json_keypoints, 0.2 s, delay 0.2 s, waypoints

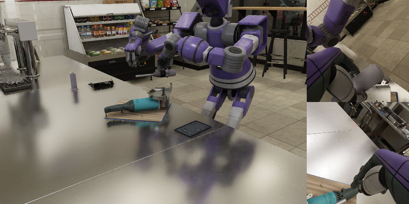R 510 -229 256, 0 1 -100, 98 17 0, 0, tips 13 55 119, 21 48 124, 2 48 123, -10 43 56. L 358 -151 193, -4 -14 -99, 54 83 -14, 30, tips 15 -24 124, 21 -69 126, 3 -69 125, -13 -70 121. Base. Camera 1527 751 572, -72 -61 -34, -64 77 -2
{"right": {"points": [509.8, -230.2, 376.0, 500.1, -231.1, 256.0, 519.8, -227.6, 256.0], "thumb": [12.7, 55.0, 119.4], "index": [20.9, 47.8, 124.1], "middle": [2.2, 48.1, 123.3], "ring": [-9.8, 43.3, 55.7]}, "left": {"points": [362.7, -134.4, 311.7, 371.8, -130.4, 189.5, 344.8, -171.8, 196.3], "thumb": [14.8, -24.3, 124.0], "index": [21.0, -69.0, 125.6], "middle": [3.3, -69.4, 125.0], "ring": [-12.7, -69.9, 121.2]}, "base": [0.0, 0.0, 0.000]}

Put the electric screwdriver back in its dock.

{"right": {"points": [509.7, -230.7, 376.1, 499.9, -231.7, 256.1, 519.6, -228.1, 256.2], "thumb": [18.3, 70.9, 110.3], "index": [19.5, 36.4, 118.7], "middle": [5.3, 39.1, 118.5], "ring": [-9.8, 43.3, 55.6]}, "left": {"points": [362.6, -134.3, 314.0, 368.0, -136.5, 192.8, 348.8, -165.8, 197.7], "thumb": [17.5, -64.1, 107.0], "index": [20.2, -44.8, 117.4], "middle": [4.6, -57.1, 120.8], "ring": [-11.6, -63.6, 119.8]}, "base": [0.0, 0.0, -0.041]}
